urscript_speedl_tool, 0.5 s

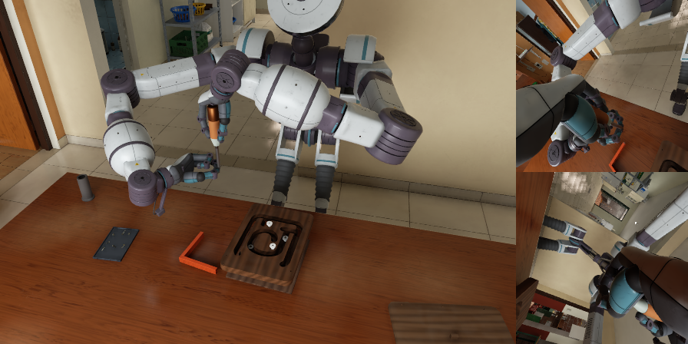R -132 726 1100, 100 4 7, -7 -9 99, 0, tips 26 50 133, 28 67 135, 9 55 82. L -137 604 1101, -3 100 -7, 64 -4 -77, 24, tips 21 -33 153, 34 -77 154, 8 -78 154. Base. Camera 971, -1 56 83, 100 2 0

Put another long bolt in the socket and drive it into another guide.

speedl(in_tool([0.000, 0.000, 0.000, 0.00, 0.00, 0.00]), a=5) # right
rq_move(255) # right
set_thumb([0.000, 0.000, 0.000]) # right
set_index([0.000, 0.000, 0.000]) # right
set_middle([0.000, 0.000, 0.000]) # right
speedl(in_tool([-0.002, 0.001, -0.021, 0.00, 0.00, 0.00]), a=5) # left
rq_move(234) # left
set_thumb([0.000, 0.000, 0.000]) # left
set_index([0.000, 0.000, 0.000]) # left
set_middle([0.000, 0.000, 0.000]) # left
set_base([0.000, 0.000, 0.000])
